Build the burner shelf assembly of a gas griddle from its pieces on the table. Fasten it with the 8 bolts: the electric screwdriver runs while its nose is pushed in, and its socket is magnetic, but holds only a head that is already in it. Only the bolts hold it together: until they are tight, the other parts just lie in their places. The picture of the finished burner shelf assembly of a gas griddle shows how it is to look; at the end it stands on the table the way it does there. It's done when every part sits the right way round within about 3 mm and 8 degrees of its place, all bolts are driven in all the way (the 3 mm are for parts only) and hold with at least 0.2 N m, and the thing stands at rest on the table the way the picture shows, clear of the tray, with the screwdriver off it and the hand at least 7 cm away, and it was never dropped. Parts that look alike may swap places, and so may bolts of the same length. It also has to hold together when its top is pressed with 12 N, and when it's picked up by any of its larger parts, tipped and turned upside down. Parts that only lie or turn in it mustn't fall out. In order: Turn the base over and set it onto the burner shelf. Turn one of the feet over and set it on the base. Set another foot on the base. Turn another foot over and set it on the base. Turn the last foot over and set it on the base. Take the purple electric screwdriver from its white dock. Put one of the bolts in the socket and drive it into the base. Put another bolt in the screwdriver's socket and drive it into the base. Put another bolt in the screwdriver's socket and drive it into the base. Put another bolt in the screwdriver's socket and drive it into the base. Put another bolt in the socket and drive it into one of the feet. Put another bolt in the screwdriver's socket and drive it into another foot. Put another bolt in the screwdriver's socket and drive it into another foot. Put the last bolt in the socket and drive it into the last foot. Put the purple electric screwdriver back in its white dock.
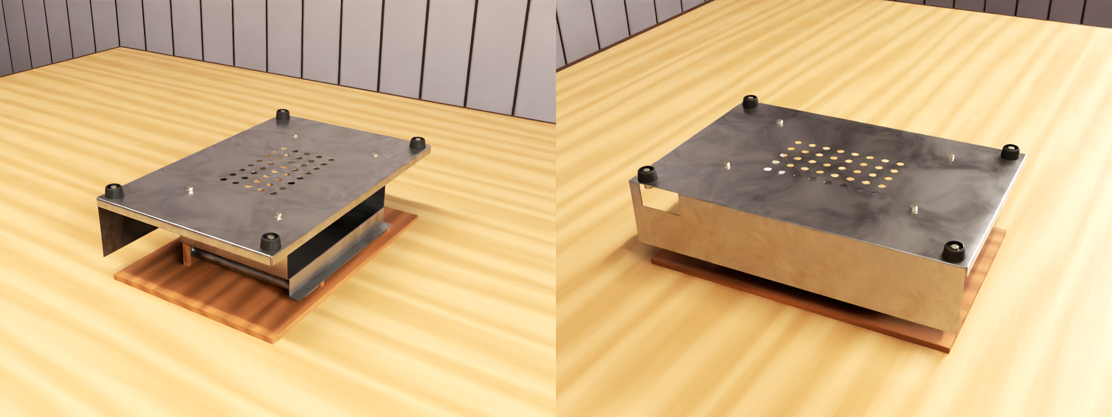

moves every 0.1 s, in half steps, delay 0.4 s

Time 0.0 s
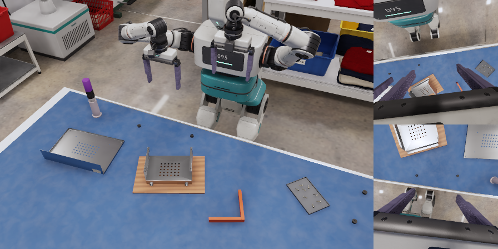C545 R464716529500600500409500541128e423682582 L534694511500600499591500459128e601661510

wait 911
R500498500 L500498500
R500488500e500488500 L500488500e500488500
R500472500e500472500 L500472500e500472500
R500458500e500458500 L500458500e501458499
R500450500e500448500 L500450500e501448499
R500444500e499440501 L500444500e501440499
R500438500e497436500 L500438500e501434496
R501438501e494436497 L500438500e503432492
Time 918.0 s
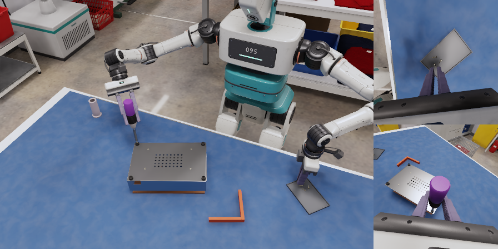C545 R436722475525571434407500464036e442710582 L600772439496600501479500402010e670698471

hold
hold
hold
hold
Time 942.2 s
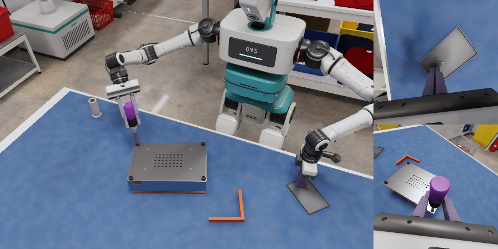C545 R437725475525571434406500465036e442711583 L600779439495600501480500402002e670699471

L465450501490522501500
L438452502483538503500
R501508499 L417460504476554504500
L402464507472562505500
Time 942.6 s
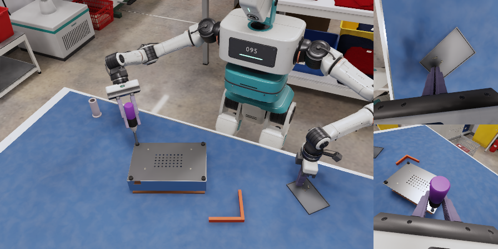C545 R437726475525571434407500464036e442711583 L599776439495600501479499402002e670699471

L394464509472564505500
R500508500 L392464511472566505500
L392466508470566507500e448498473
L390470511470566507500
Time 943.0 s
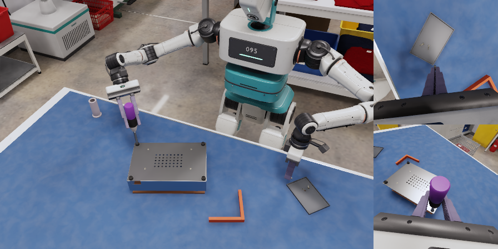C545 R437726475525571434406500465036e442711583 L584765440491599488448485416002e665698467

L385472512470566507500
R500506500 L385474512472566508500
L390474514472566508500
R500508500 L391474515470566507500e448494487
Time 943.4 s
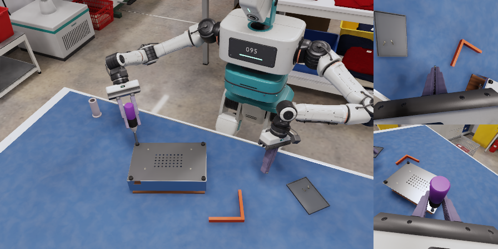C545 R437726475525571434407500465036e442711583 L561758442477594474416467457002e653700460

L388476518470566507500
R500508500 L388482518472566505500
L391486515472564508500
R500508500 L392490514472564508500
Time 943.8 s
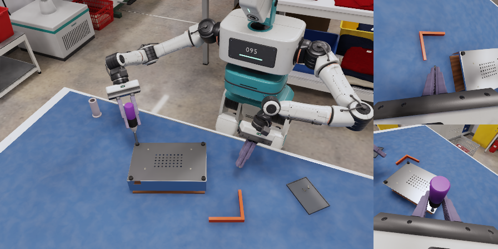C545 R437726475525571434407500465036e442712583 L536752445458586471409460512002e639701456

L394492515470566507500e442492498
R500508500 L395494519470566507500
L398498522473566507500
L398500519473566507500
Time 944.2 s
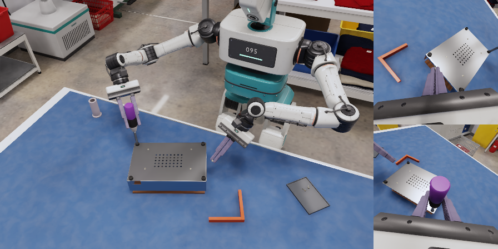C545 R437726475525571434407500464036e442712584 L511748449442578478430465562002e626700453

L401502516470564507500
L409512516473558507500
L422524515479548507500
L449530508487530504500
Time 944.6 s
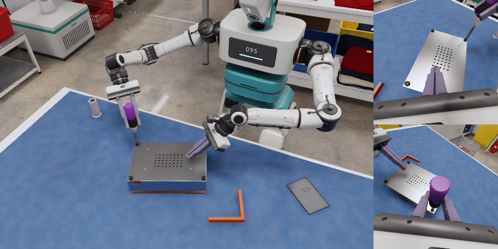C545 R437726475525571434407500464036e442712584 L488747453431573494472481594002e612698454

L476534501493512501500
L492528497
L499520499500500500500
L500512500
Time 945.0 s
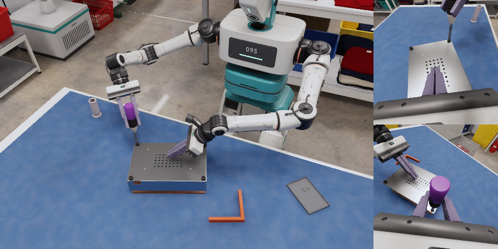C545 R437726475525571434407500464036e442712584 L469750457429570510514499599002e593701459

L500506500
L500504500
hold
hold
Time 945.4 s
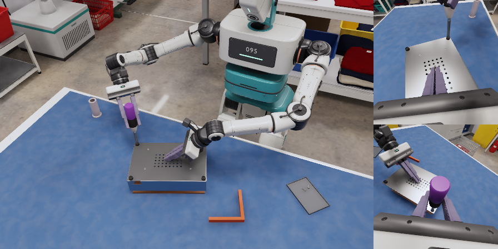C545 R437726475525571434407500464036e442712584 L468755457430570511517501599002e589704462

hold
hold
hold
hold
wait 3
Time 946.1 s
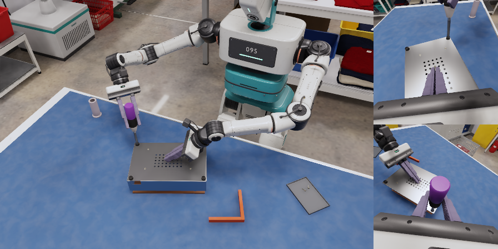C545 R437726475525571434407500464036e442712584 L467755457429570511516501599002e589704462

hold
hold
hold
hold
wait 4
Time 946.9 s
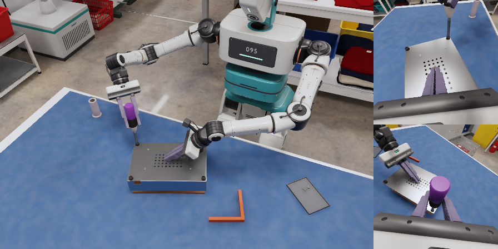C545 R437726475525571434407500464036e442712584 L467755457429570511516501599002e589704462

hold
hold
hold
hold
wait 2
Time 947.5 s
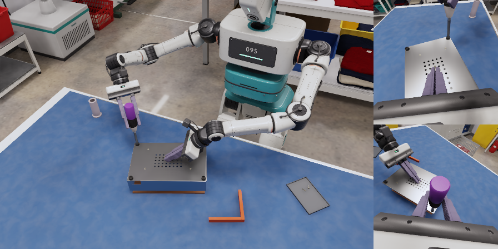C545 R437726475525571434407500464036e442712584 L467755457429570511516501599002e589704462

hold
hold
hold
hold
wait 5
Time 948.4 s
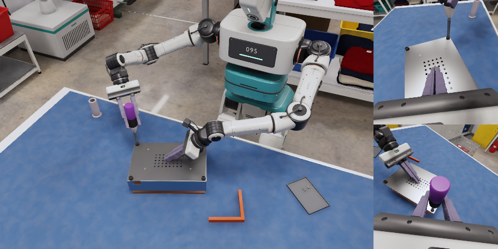C545 R437726475525571434407500464036e442712584 L467755457429570511516501599002e589704462

hold
hold
hold
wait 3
R500506500
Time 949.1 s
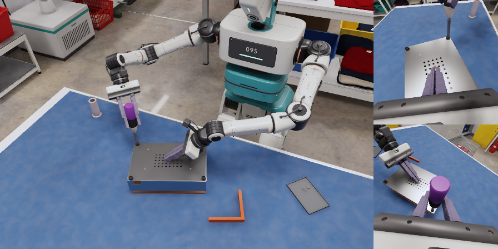C545 R437726475525571434407500464036e442712584 L467755457429570511516501599002e589704462

R501500499
R501492499
R501486499
R501476501
R501460501
R504456499 L500502500
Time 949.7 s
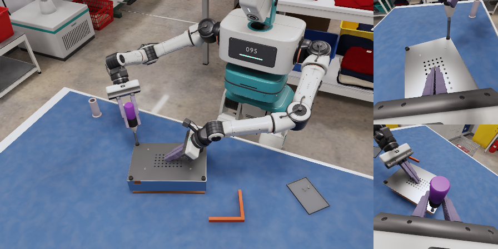C545 R437726475525571434407499464036e442711584 L467755457429570511516501599002e589704462

R511464494 L501492499
R521470490 L510482496501502501500
R545478480 L531470495501504510500
R568486469 L557468492501504516500
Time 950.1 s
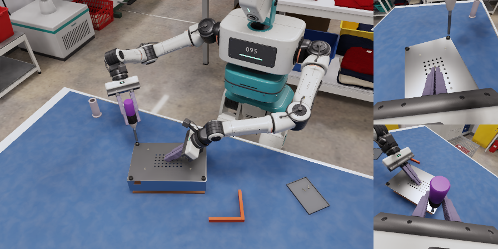C545 R437720475525571434407500465036e442710582 L467755457429570511516501599002e589704462

R584492465 L579472486503504520500
R591494467 L592476485504504521500
R592494468 L593484484506502523500
R592494468 L592492482506500523500
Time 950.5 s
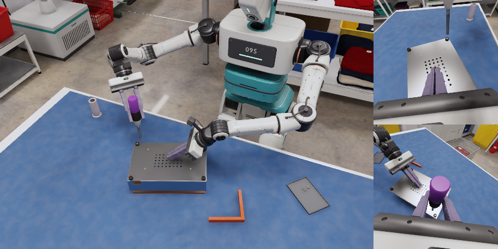C545 R444715472525571434406500465036e442708578 L472751456427567512518501598002e594704460

R591492467 L589500476506498523500
R591492467 L586506474506494523500
R591494467 L588508472504492524500
R589494465 L589510471503488523500
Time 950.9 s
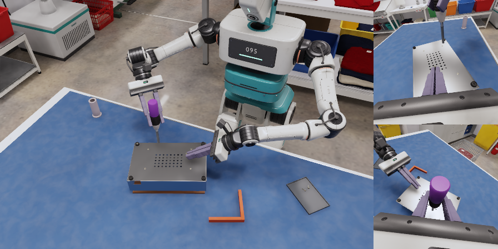C545 R464714464524571434406500465036e444710571 L492746453417554515519502598002e619709456

R588490467 L589512471504486521500
R586488468499500499500 L589512474503484523500
R586492468 L588516478503480523500
R588494467 L582520483501478521500
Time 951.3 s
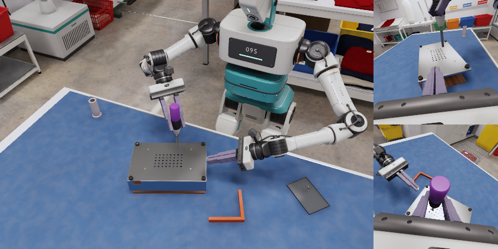C545 R484713457525571434406500465036e448711559 L512748447408538511513502599002e642718462

R586494465 L567522488500482517500
R588494467 L547518490500488511500
R589496465 L521510496500494506500
R591494467e548482447 L506504500
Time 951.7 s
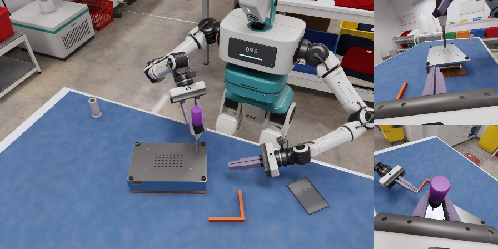C545 R504712449525571434406500465036e454710546 L531751442403522499499500600002e661725476

R591492467
R584494468
R567504474
R545514480
